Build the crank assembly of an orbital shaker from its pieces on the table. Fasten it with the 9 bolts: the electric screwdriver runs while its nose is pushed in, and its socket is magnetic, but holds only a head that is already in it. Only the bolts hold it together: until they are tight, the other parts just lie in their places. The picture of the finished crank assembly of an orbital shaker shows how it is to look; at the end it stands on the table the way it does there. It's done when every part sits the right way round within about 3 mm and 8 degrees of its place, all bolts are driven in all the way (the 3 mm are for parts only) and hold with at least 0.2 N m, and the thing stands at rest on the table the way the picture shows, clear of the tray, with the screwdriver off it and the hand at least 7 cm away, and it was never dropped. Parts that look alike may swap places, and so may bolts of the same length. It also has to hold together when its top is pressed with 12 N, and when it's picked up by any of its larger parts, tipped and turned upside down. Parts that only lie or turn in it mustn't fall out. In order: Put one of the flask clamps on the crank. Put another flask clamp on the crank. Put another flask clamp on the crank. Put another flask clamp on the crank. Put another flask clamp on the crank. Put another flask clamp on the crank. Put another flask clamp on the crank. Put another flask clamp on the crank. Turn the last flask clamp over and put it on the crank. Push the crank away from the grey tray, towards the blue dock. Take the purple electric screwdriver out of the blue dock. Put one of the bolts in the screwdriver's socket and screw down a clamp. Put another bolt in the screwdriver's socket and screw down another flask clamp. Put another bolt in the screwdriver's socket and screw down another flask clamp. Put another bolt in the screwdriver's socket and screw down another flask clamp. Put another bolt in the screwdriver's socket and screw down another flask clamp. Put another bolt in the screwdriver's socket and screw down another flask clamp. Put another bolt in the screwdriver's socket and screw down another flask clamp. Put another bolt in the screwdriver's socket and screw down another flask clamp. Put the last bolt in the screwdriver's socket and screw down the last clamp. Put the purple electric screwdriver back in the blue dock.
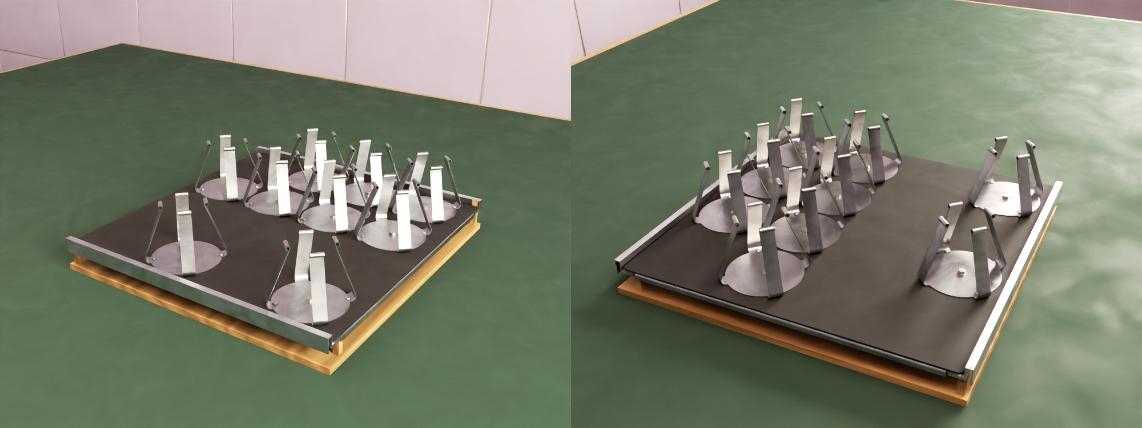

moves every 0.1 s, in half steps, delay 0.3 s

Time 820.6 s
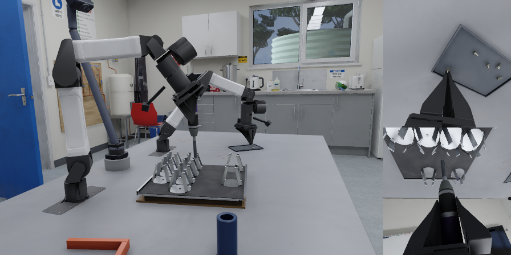C510 R503537477559580514484495599033 L576587607497600502415499447001

R628468642534480445500 L478464397459552480500
R620466650536478445500 L471468367449570469500
R608464657538478444500 L469466353440582457500
R596464660540476445500 L463460349436588444500
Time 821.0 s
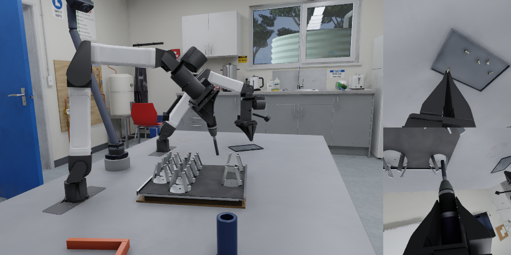C510 R518540493568568527474489596033 L575582603500600497412499453001

R586458661542474444500 L458454351435592434500
R574450664547472445500 L452444358434590427500
R562446660547472446500 L453438372439586423500
R549444644545474450500 L463438396449570432500
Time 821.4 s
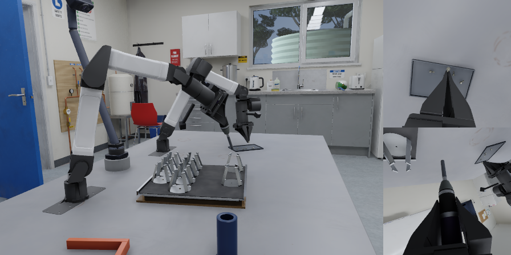C510 R530543514574552542461483591033 L567579583507595470401503485001

R539442618540480454500 L473444422461552447500
R534442584 L484456448473532465500
R530444553524496469500 L487468468484516481500
hold
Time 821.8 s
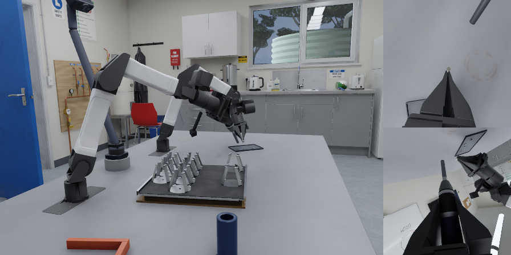C510 R537545535575533558447477582033 L558573566516580442406531517001

L496486491494502496500
L500492496
hold
hold
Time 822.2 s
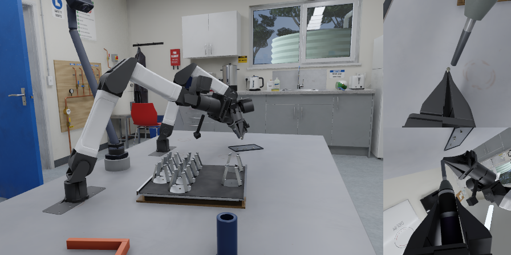C510 R539544542575524562442476578033 L555569561517573434412541523001

hold
hold
hold
hold
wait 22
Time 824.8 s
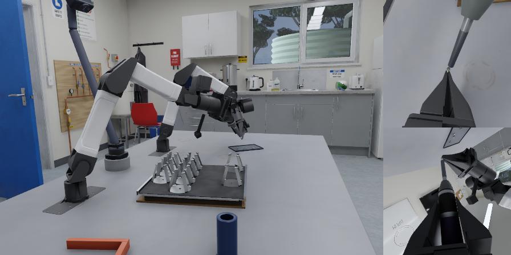C510 R539543542575522562442476578033 L555569561517573434412541522001

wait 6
L499494498
L498494501
L496492501
L497488499
L499486496
hold
hold
hold
hold
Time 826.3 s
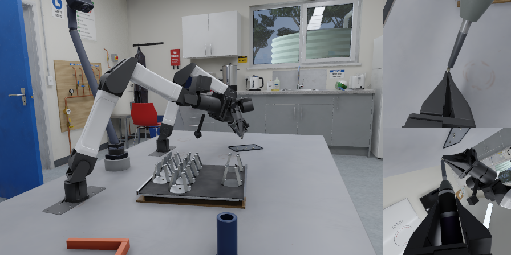C510 R539543542575522562442476578033 L555568561518573434412542522001

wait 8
L499492498
hold
hold
hold
L496496495
L495498493
hold
hold
hold
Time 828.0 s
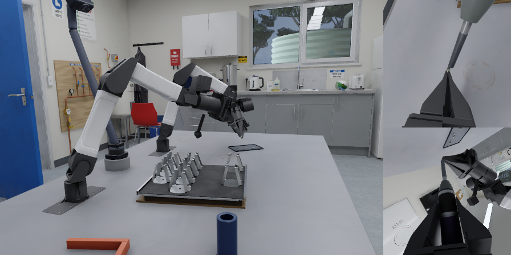C510 R539543542575522562442476578033 L555568561518573434412542522001

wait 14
L501492497
L500492496
L498490494
L498490494
R511464506510502487500 L497488493496500500500
R511466506509500490500 L494486491492502501500
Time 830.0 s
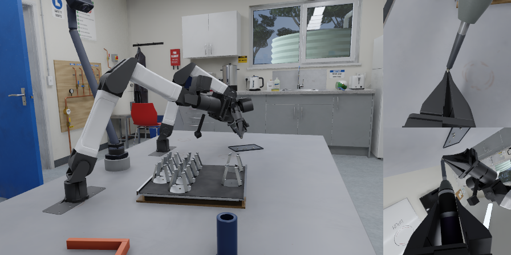C510 R540543542575522562442476578033 L555568561517573434412542523001

R509472507 L493484488490502502500
R509478507506500493500 L490480487488502503500
R507482508503498492500 L489478483490506506500
R507484506501494491500 L486474482490510508500
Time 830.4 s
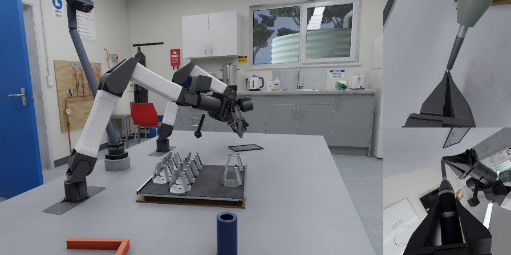C510 R540543542575522562442476578033 L555567560517573434412542523001

R506484504500492489500 L486476482492514512500
R506488504497490488500 L483480483495516515500
R502492506495486487500 L479484485496518517500
R502492506495486487500 L477486486496516517500
